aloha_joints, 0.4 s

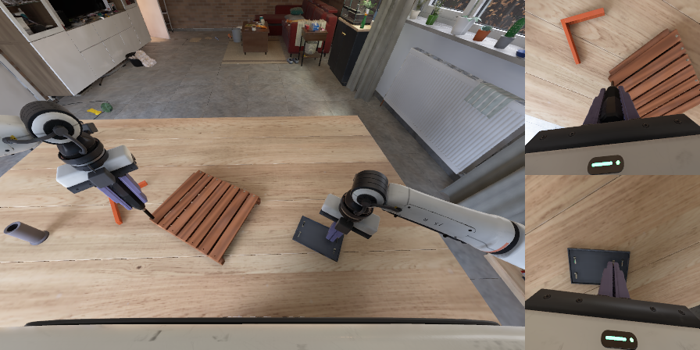R joints 43 52 -66 119 -121 90 94, 358 -221 29, 0 0 -100, -55 -83 0, 2. L joints 99 71 -107 109 -90 81 72, 414 365 148, 0 0 -100, 57 -82 0, 29. Torso joints 379. Base. Head 0 50. Camera 147 0 583, 64 0 -77, 0 -100 0
[1.722, 1.248, -1.867, 1.905, -1.574, 1.410, 1.254, 0.23, 0.756, 0.910, -1.159, 2.072, -2.110, 1.565, 1.643, 0.01, 0.379, 0.000, 0.000, 0.000, -0.001, 0.873]

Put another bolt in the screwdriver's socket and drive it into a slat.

[1.710, 1.244, -1.870, 1.900, -1.582, 1.399, 1.256, 0.00, 0.886, 0.819, -1.093, 2.138, -1.981, 1.749, 1.726, 0.00, 0.379, 0.000, 0.000, 0.000, -0.001, 0.874]
